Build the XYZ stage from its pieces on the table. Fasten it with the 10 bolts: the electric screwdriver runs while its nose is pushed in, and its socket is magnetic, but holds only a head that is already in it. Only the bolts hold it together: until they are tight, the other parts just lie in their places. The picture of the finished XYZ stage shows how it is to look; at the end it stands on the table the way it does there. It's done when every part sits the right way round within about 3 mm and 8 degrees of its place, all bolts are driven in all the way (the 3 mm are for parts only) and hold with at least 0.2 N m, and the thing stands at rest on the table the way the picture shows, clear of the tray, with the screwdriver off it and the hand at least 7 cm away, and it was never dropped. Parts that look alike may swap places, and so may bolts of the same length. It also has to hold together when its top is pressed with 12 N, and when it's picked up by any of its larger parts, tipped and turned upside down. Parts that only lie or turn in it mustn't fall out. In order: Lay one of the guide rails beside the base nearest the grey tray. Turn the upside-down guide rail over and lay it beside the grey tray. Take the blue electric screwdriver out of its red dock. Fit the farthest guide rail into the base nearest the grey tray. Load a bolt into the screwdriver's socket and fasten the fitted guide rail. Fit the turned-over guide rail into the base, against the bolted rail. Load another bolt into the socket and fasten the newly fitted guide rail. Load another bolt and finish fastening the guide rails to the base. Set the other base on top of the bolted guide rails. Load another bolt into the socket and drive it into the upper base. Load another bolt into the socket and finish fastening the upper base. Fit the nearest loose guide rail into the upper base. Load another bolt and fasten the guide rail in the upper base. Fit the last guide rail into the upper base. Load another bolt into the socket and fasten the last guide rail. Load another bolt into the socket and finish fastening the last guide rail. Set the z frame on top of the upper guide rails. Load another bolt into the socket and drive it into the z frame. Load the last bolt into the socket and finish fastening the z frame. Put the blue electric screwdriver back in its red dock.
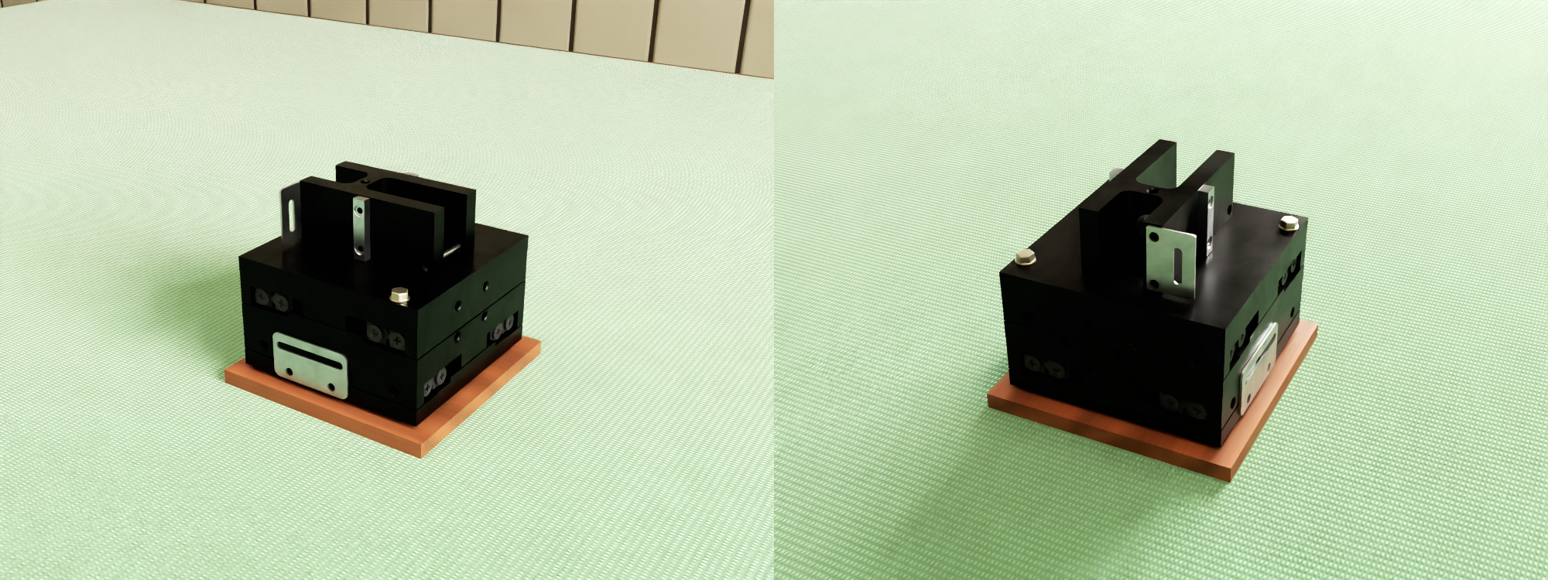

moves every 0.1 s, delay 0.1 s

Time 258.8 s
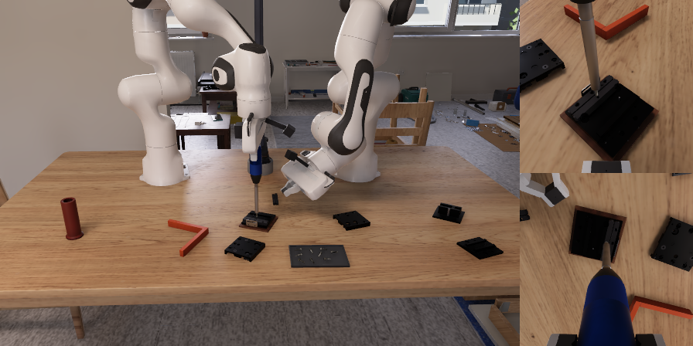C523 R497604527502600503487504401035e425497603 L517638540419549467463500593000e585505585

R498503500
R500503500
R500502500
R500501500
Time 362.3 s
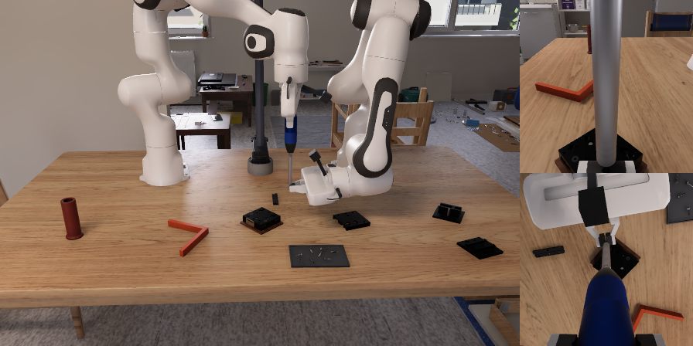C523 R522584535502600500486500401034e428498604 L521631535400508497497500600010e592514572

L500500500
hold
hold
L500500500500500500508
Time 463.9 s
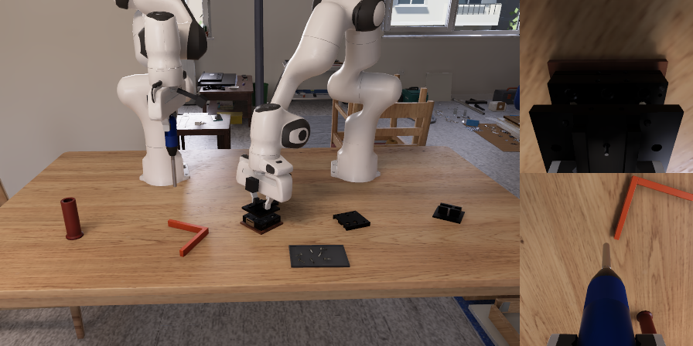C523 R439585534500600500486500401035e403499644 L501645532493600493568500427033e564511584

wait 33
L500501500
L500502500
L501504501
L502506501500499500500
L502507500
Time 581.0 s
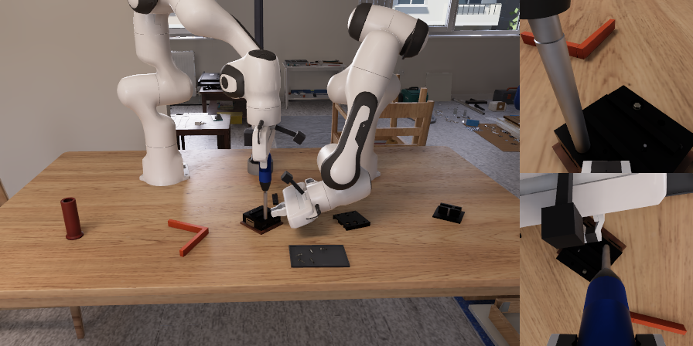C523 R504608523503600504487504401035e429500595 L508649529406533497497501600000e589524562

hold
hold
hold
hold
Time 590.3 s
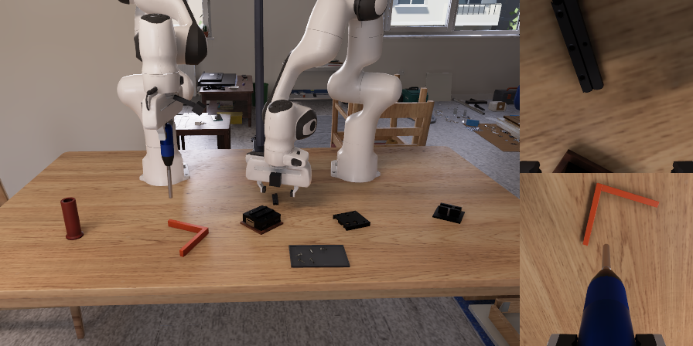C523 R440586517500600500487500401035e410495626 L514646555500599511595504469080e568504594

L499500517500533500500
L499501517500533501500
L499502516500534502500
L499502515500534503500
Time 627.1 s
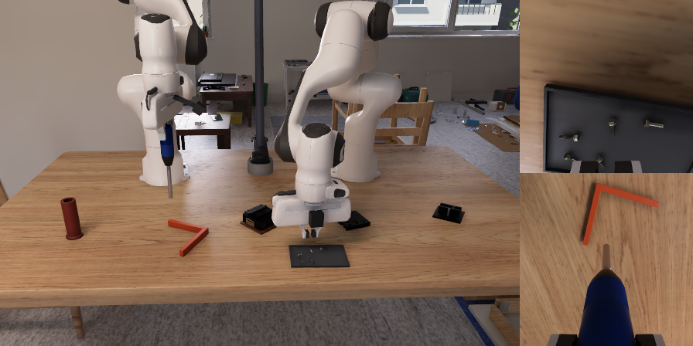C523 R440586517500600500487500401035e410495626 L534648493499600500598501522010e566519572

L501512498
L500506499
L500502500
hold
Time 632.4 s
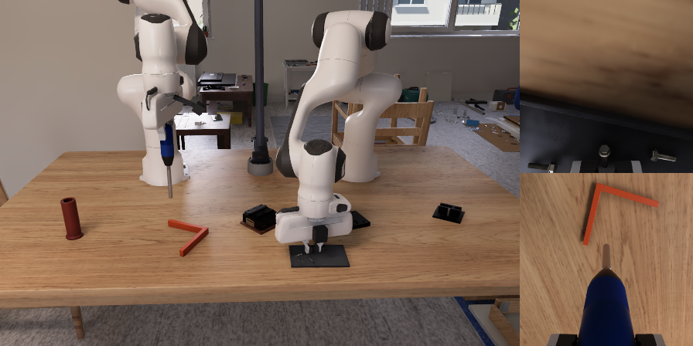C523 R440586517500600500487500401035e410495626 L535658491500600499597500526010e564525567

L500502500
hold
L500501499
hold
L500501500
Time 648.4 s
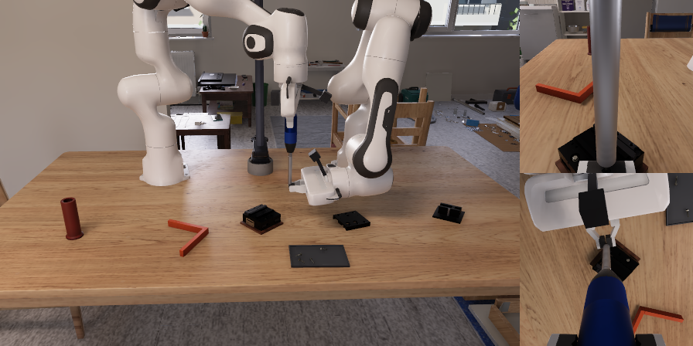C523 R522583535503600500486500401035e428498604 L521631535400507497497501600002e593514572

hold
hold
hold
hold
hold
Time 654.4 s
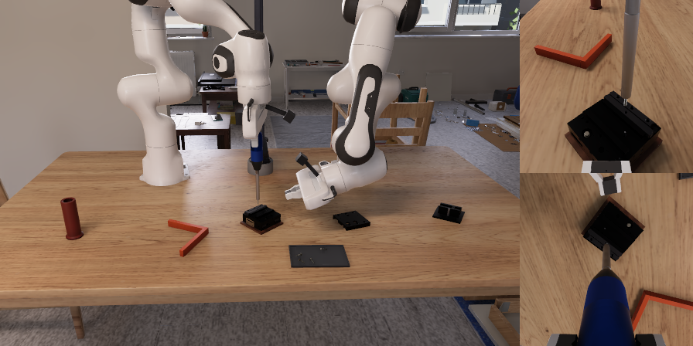C523 R498597534504600503486504401035e422496611 L519636531406533497496500600000e587510577

R501501501
R501499500
hold
hold
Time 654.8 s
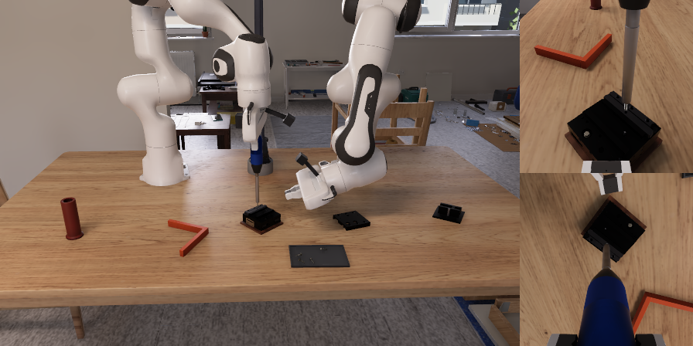C523 R498599534503600503486503401035e422496611 L519636531406533497496500600000e586510577

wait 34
R499500501
R498502501
R498503501
R499503501
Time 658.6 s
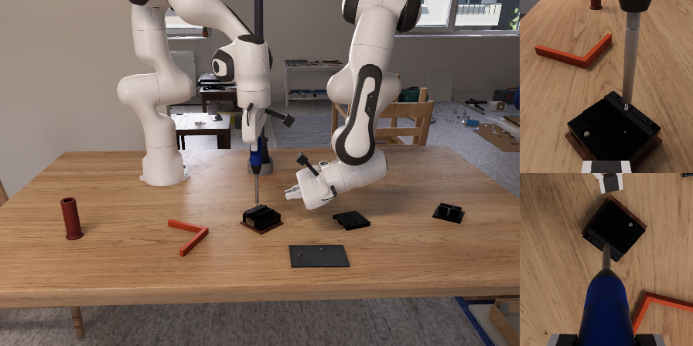C523 R497600534503600503486503401035e422496611 L519636531406533497496500600000e587510577

R499502501
R500502500
R500502500
R499501500
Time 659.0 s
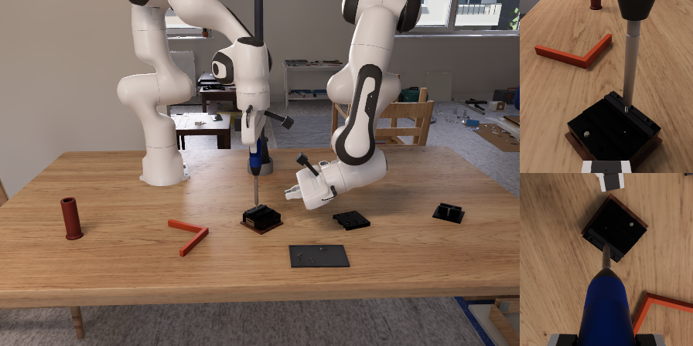C523 R497601534503600503486503401035e422496610 L519636531406533497496500600000e587510577

R499502500
R499502499
R500502498
R501502499
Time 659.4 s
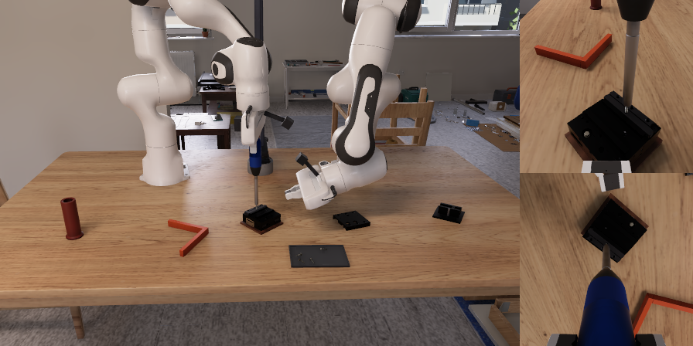C523 R497601534504600503486504401035e422496610 L519636531406533497496500600000e587510577

R502502500
R502501501
R501501502
hold
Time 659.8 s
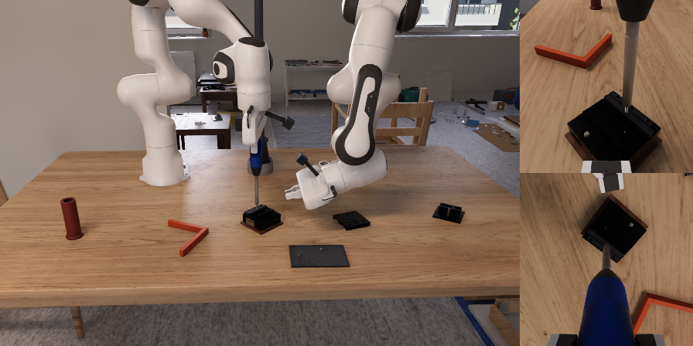C523 R498601534503600503486504401035e423496610 L519636531406533497496500600000e586510577

R499500502
R498499502
R498499500
R498499499
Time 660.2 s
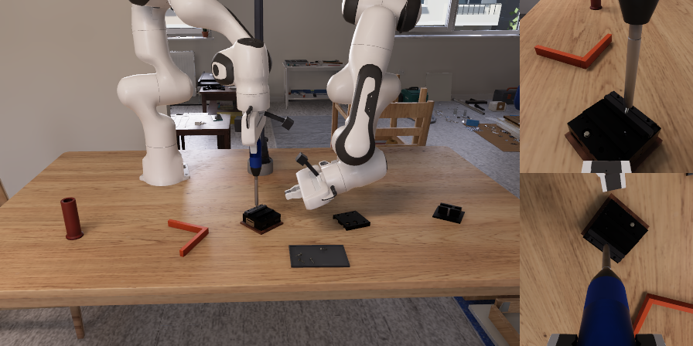C523 R497602535504600503486503401035e422496610 L519636531406533497496500600000e587510577

R499499498
R501500499
R502501499
R501501500
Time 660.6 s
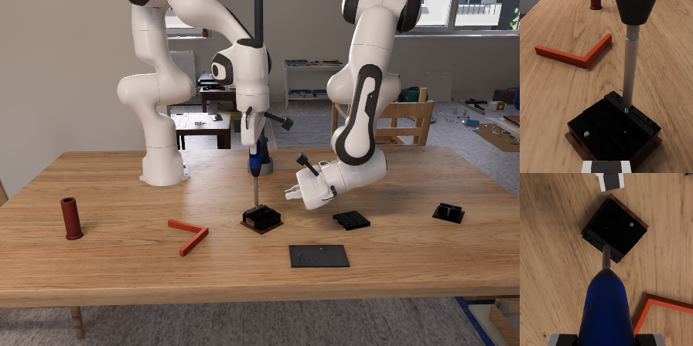C523 R497602534504600503486503401035e423496610 L519636531406533497496500600000e587510577

R500501500
hold
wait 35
L499500500
L496502500
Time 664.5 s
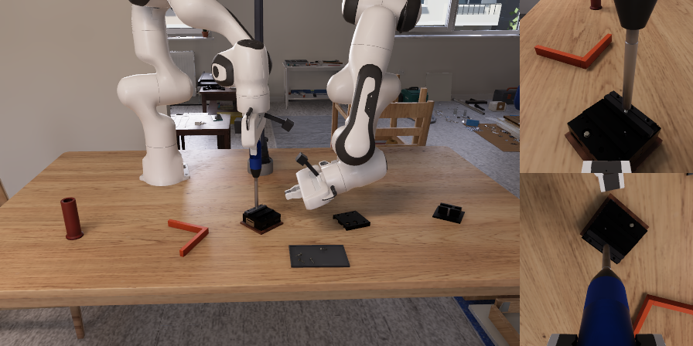C523 R497602534503600503486503401035e423496609 L519636531406533497496500600000e587510577

L491504500
L484508499
L479511499
L476513499
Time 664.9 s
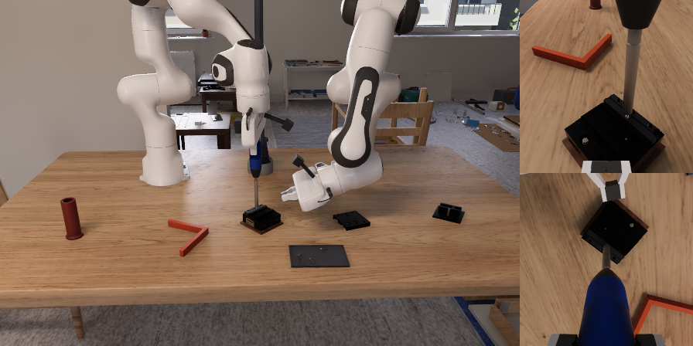C523 R497602534503600503486503401035e423496609 L515637530406533497497500600000e585512575

L476512500
L479511500
L484511500
L490509500
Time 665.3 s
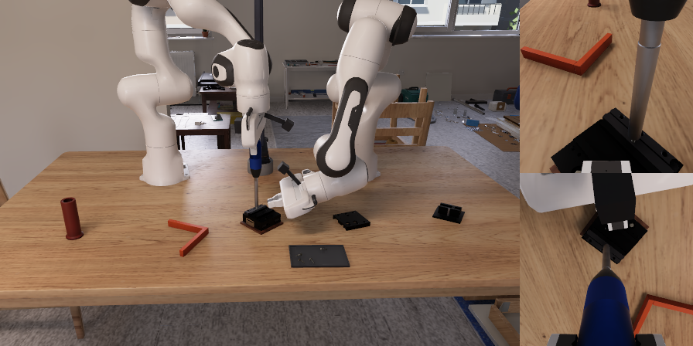C523 R497602534503600503486503401035e423496609 L505643530406533497497500600000e582518569

L495506501
L499503500
L500503499
hold
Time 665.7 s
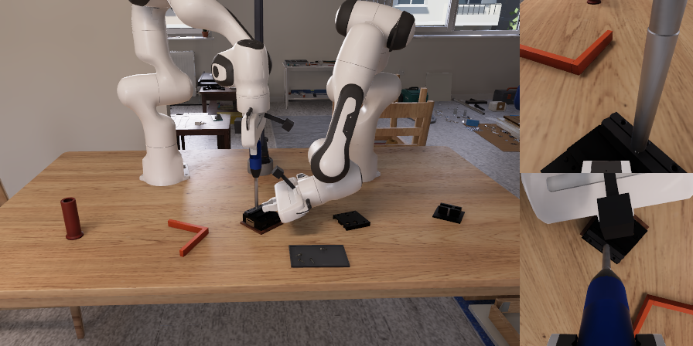C523 R497602534503600503486503401035e423496609 L502645530406533497497500600000e580520566

L500501500
L500501501
hold
L501501500
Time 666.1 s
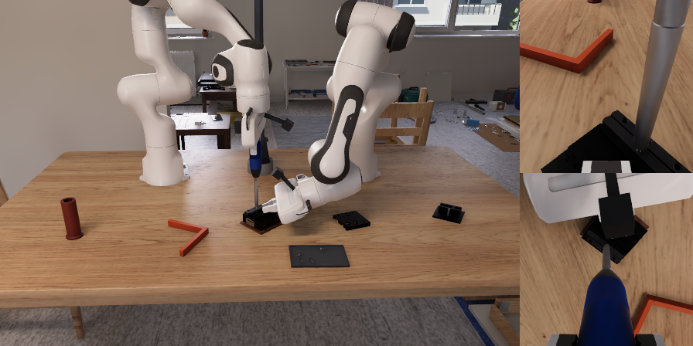C523 R497602534503600503486503401035e423496609 L502646530406533497496500600000e580521566

L501501500
hold
L500501500
hold
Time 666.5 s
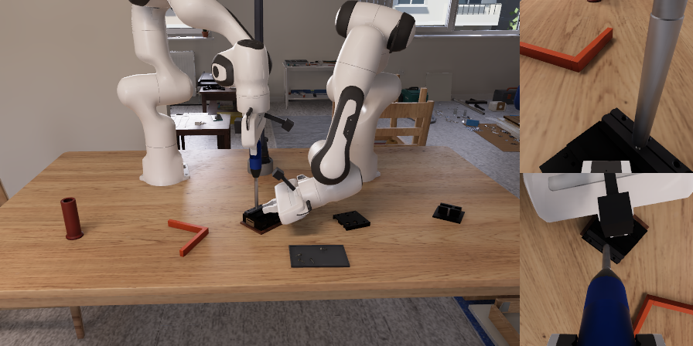C523 R497602534503600503486503401035e423496609 L502647530406533497496500600000e580521566

L500501500
L499501500
L499502500
L500503501
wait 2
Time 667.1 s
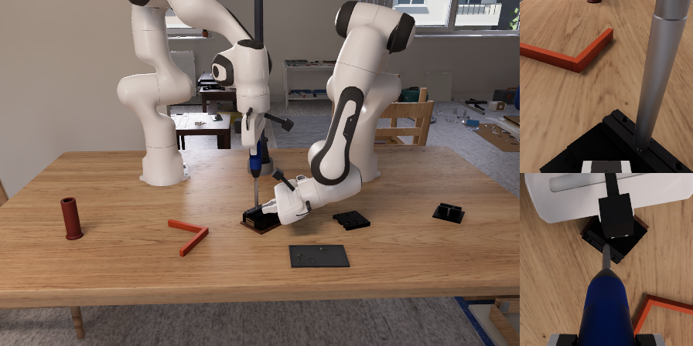C523 R497602534503600503486503401035e423496609 L502647530406533497496500600000e580521565

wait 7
R500502500
R500505500
R500506500
R500506500
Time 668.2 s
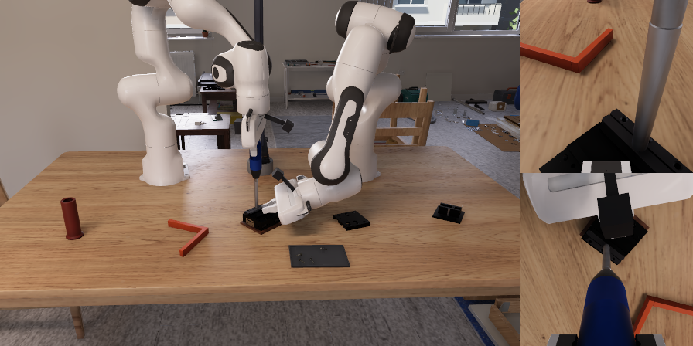C523 R497603534504600503486503401035e423496609 L502647530406533497496500600000e580521565

hold
hold
hold
R499505501
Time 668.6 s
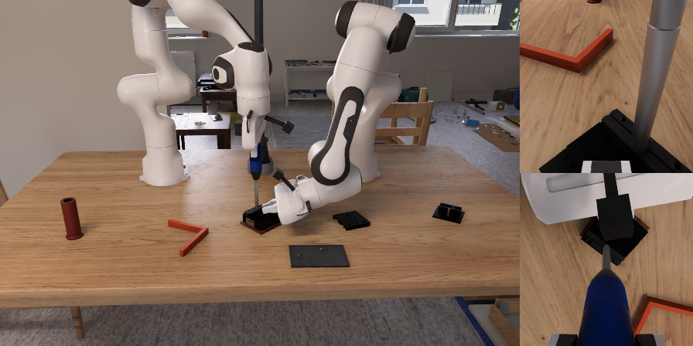C523 R497604534503600503486504401035e423496608 L502647530406533497496500600000e580521565

hold
hold
hold
hold
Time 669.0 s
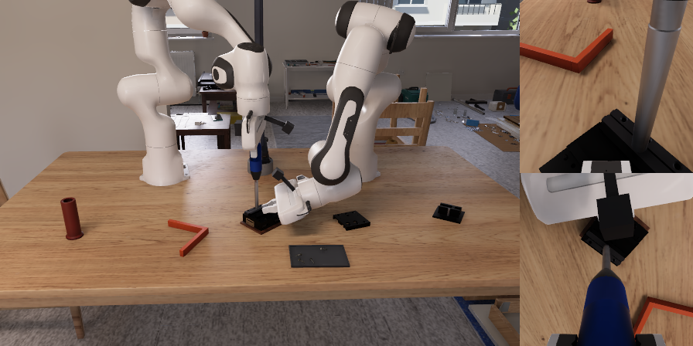C523 R497604534503600503486504401035e423496608 L502647530406533497496500600000e580521565

R500504500
R500505500
hold
R499505501
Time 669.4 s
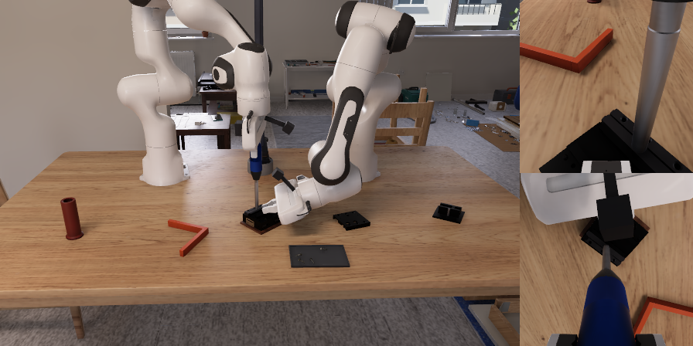C523 R497604534503600503486504401035e424496608 L502647530406533497496500600000e580521565

R499506501
hold
hold
hold
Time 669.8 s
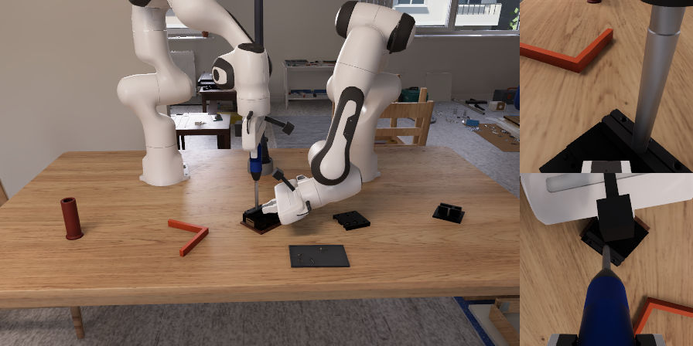C523 R497605534503600503486504401035e424496608 L502647530406533497496500600000e580521565

R499506501
hold
hold
R499506500
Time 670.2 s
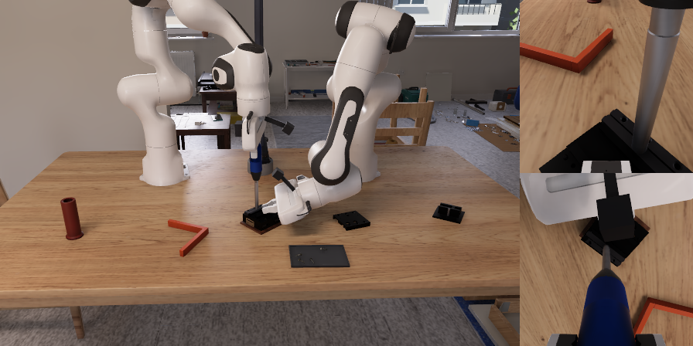C523 R497605534503600503486504401035e424496608 L502647530406533497496500600000e580521565

hold
hold
hold
hold
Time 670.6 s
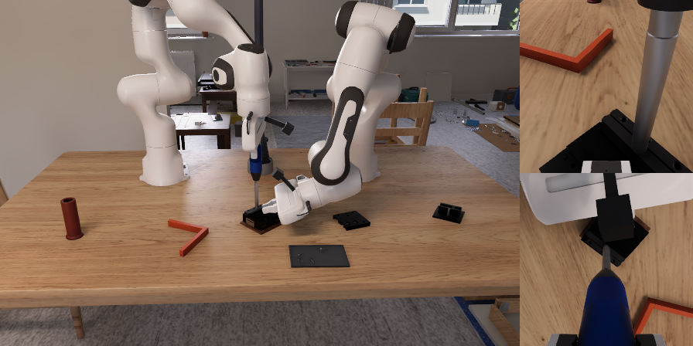C523 R497605534503600504486504401035e424496607 L502647530406533497496500600000e580521565

hold
R500506501
hold
hold
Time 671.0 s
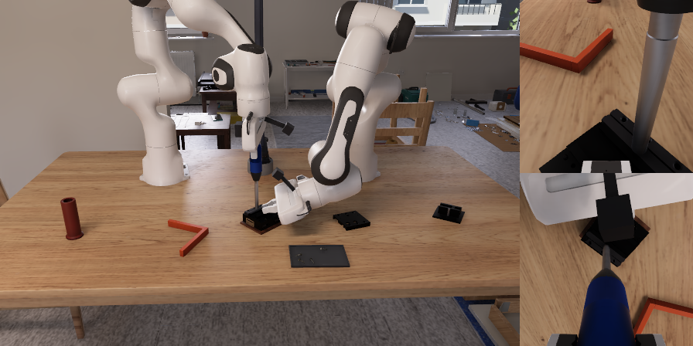C523 R497605534503600504486504401035e424496607 L502647530406533497496500600000e580521565

hold
hold
R499506501
hold
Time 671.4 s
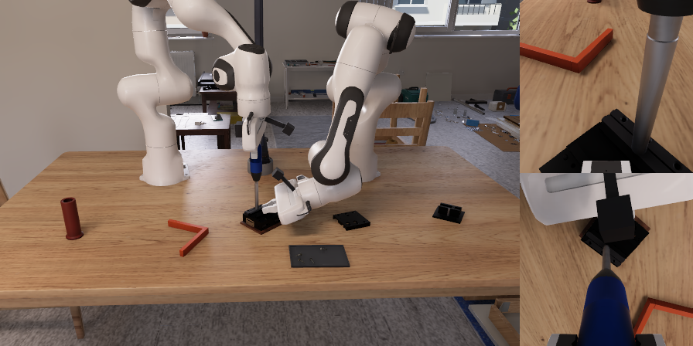C523 R498605534503600503486504401035e424496607 L502647530406533497496500600000e580521565

hold
hold
R499506500
hold
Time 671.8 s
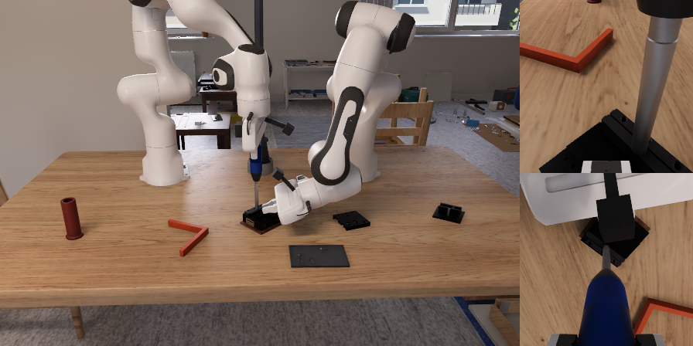C523 R497605534503600503486504401035e424496607 L502647530406533497496500600000e580521565

hold
R499506501
hold
hold
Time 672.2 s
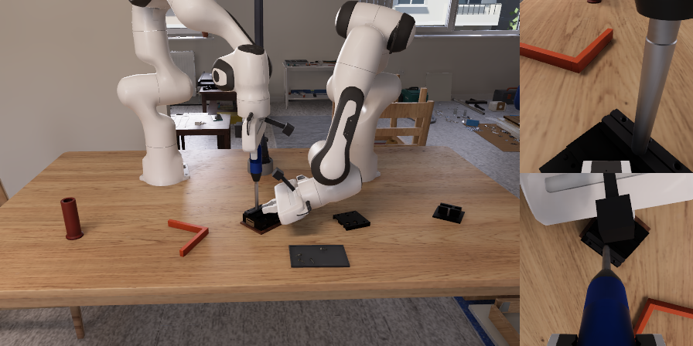C523 R497605534503600504486504401035e424496607 L502647530406533497496500600000e580521565

hold
hold
hold
R499506501
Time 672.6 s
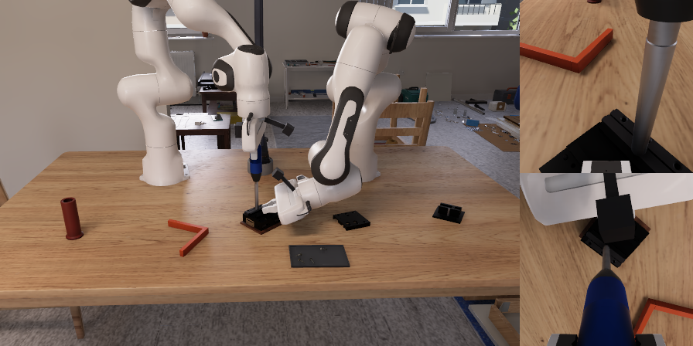C523 R497606534503600503486504401035e424496607 L502647530406533497496500600000e580521565

hold
hold
hold
hold
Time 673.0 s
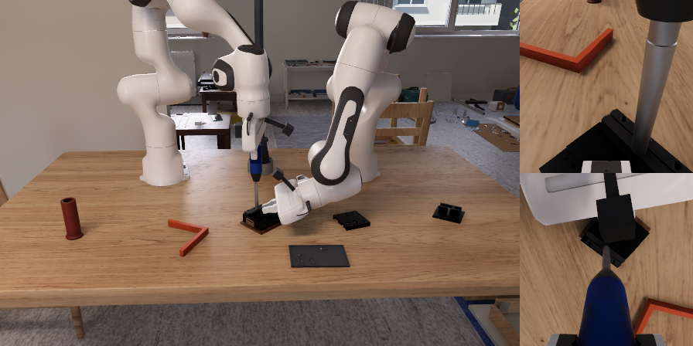C523 R497606534503600503486504401035e424496607 L502647530406533497496500600000e580521565

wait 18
R499504500
R500501500
R499496501
R499491501
R499487500
R500482499
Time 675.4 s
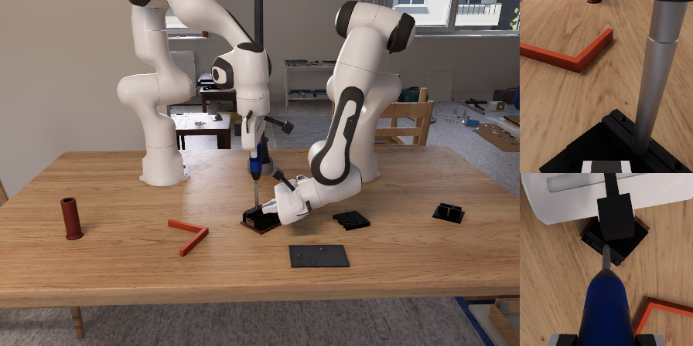C523 R497604534504600503486503401035e423496609 L502647530405533497496500600000e580521565

R500482499
R499482500
R492483500 L503500500
R482485500 L505496501
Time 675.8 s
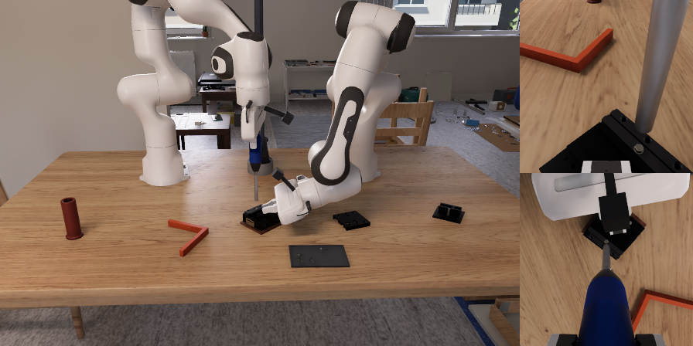C523 R497597534503600503486503401035e421496612 L502647530405533497496500600000e580521565

R467488499 L509490500
R454490499499500501500 L512484500500501499540
R448491500 L515484500499504495540
R447492502e487502533 L514489502499508489540
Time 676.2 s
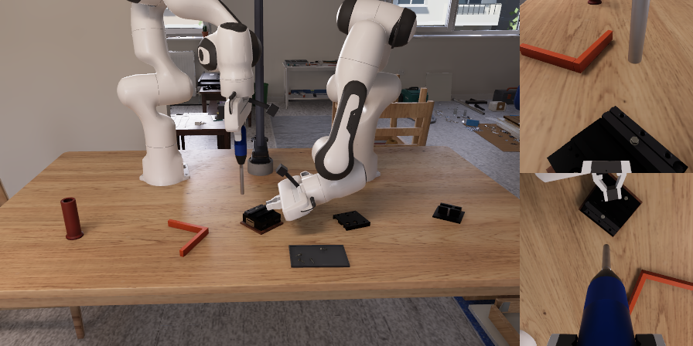C523 R484592534503600502486503401035e416495622 L506643530406534497497500600000e582517569

R447493501500500502500 L515496502498512481540
R446493499499500502500 L515501502497516475540
R446493499499500502500 L515503501495519472540
R446494500 L516503501493521472539
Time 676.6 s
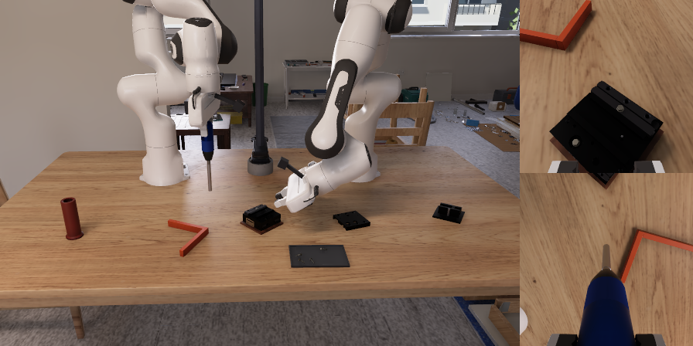C523 R461589534502600501487502401035e411496635 L513640531418556510514501599041e580511578

R454494501 L518502501490522474500
R464494501499501502500 L519503501489524476500
R478495501 L520503501487525478500
R490497499 L520503501486527481500
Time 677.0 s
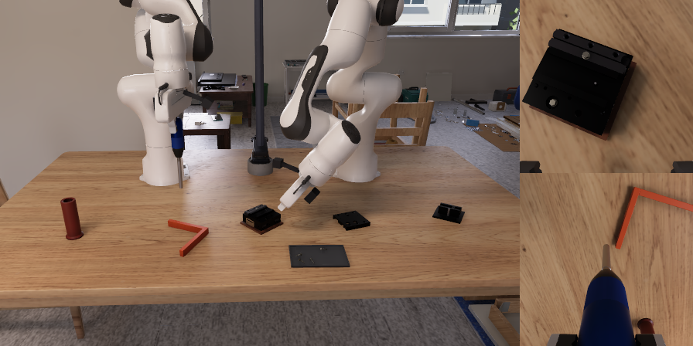C523 R441586534501600500486501401035e407499644 L520642532450583523546502589080e575507584

L522503501487529485500
L524503501488530488500
R500499500 L525502501488531491500
L525502502489533494500
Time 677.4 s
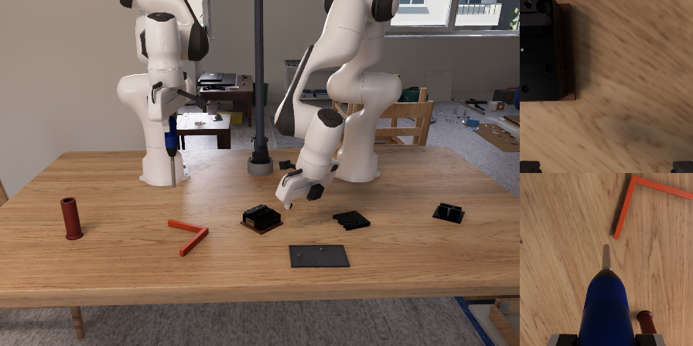C523 R439586534500600500486500401035e407499645 L530643532480596520579503562080e574505588

L525503502492534497500
L525503502495533499500
L526502502496533500500
L527502501497534500500
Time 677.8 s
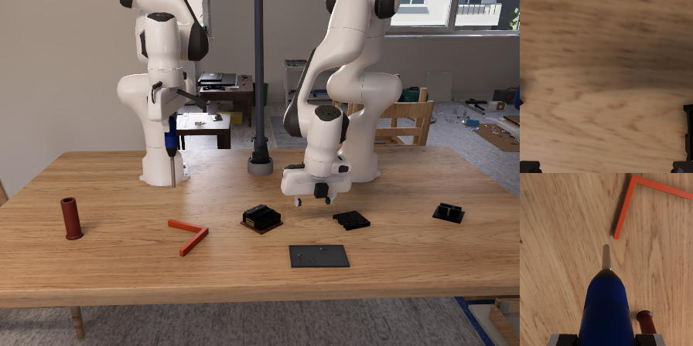C523 R439586534500600500486500401035e407499645 L541644533494599514599504515080e576504591

L527502501499534500500
L527502501500534500500
L526502502500534501500
L526502502499533501500
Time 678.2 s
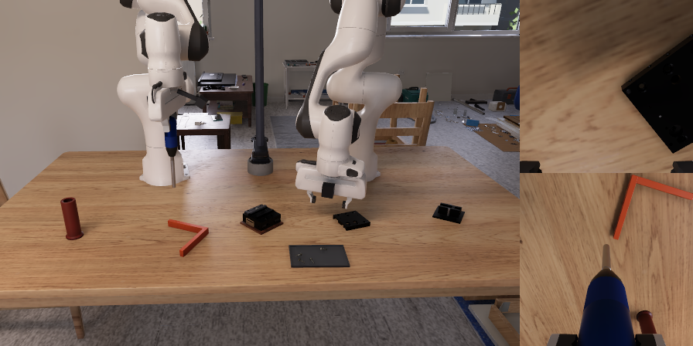C523 R439586534500600500486500401035e407499645 L552644533501599513593504463080e580502592

L526502502498533502500
L525503501497533504500
L522504501497530506500
L519506500496527506500
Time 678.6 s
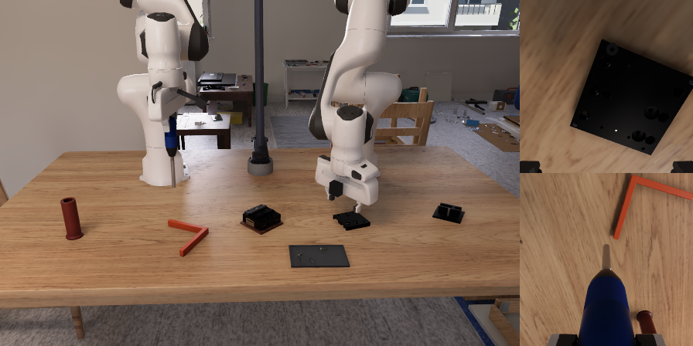C523 R439586534500600500486500401035e407499645 L563645534503600509562505422080e583502593

L514511500497519505500
L507517501499509503500
L502515501500503501500
L501508500
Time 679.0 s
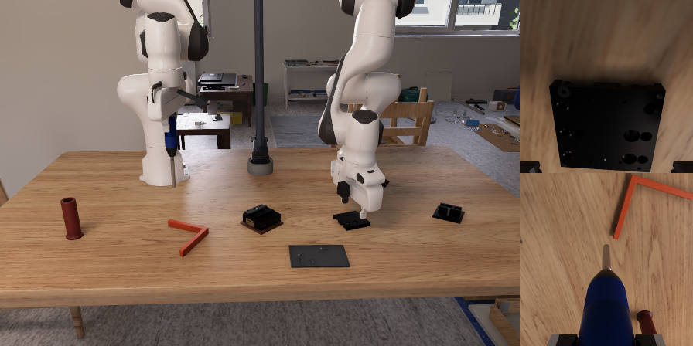C523 R439586534500600500486500401035e407499645 L569650534497600505536506407080e587503588

L500502499
L500501500
hold
hold
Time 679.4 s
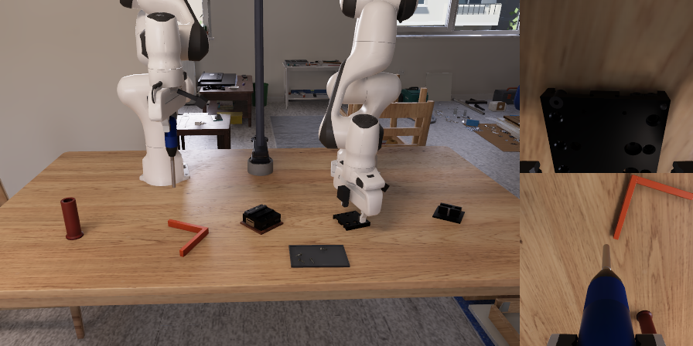C523 R439586534500600500486500401035e407499645 L569652534498600505536506407080e586505586

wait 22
L500501500
L500502500
L500504500
L500505499
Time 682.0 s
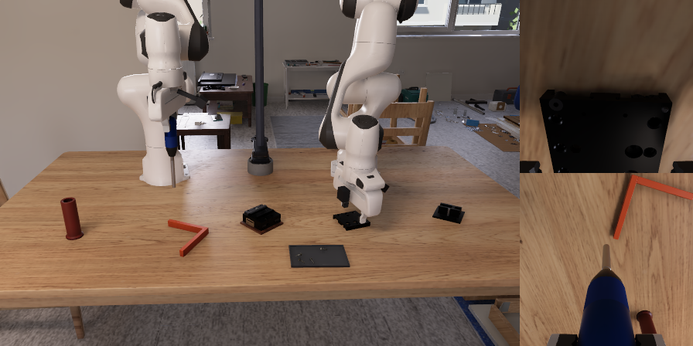C523 R439586534500600500486500401035e407499645 L569653534498600505536506407080e586505585

L500505499
L500505500
L500504500
L499503500
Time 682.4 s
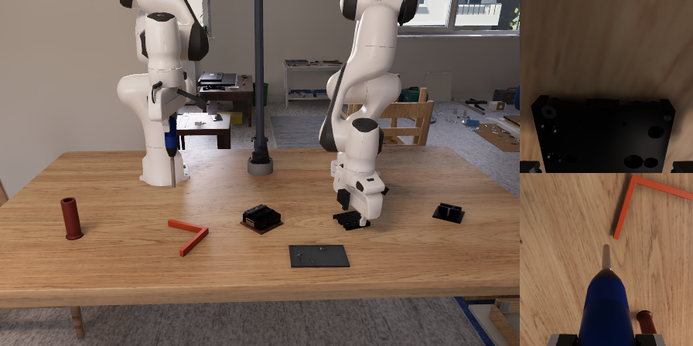C523 R439586534500600500486500401035e407499645 L570655534498600505536506407080e586506583

L499503500
L500504500
hold
L500502500
